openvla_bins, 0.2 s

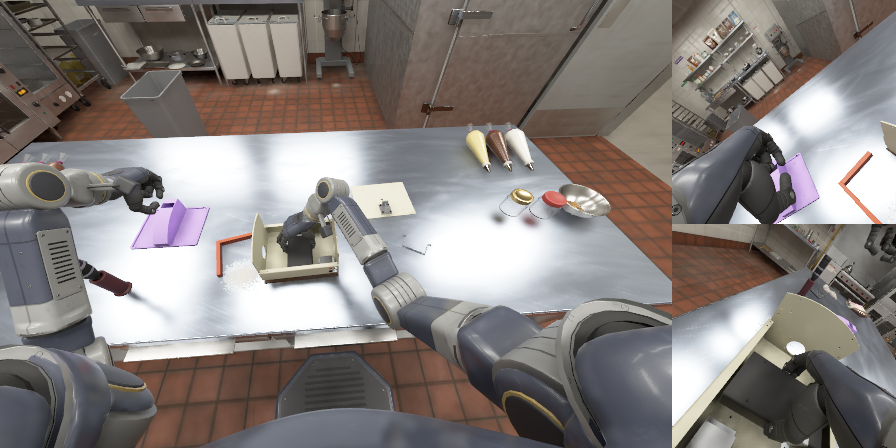R -117 73 715, 1 65 76, -99 10 -7, 63, tips 15 7 125, 24 85 125, 6 85 125, -10 43 56, -22 41 51. L -430 -52 546, -1 48 88, 7 88 -47, 3, tips 18 -34 106, 18 -60 108, 6 -44 74, -10 -40 66, -21 -39 60. Base. Camera 672, 0 -59 -80

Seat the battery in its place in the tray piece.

128 129 129 128 128 128 128 128 128 128 128 128 128 128 128 128 128 128 128 128 128 128 128 128 128 128 128 128 9 128 128 128 128 128 128 128 128 128 128 128 128 128 128 128 128 128 128
